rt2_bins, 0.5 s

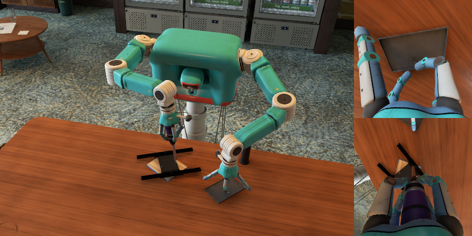R 500 11 222, 2 15 -99, 56 -82 -11, 23, tips 0 -16 122, 18 0 122, 0 21 122, -18 0 122. L 536 257 44, 0 0 -100, -100 6 0, 15, tips 0 14 111, 94 0 110, 0 -14 111, -95 0 110. Base. Camera 1626 329 1156, -79 -21 -58, -26 96 1

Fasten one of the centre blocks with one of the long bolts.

0 137 128 97 103 128 121 239 128 128 128 128 128 128 128 128 128 127 128 129 128 128 128 128 129 128 226 128 128 128 128 128 128 128 128 128 128 128 128 128 128 128
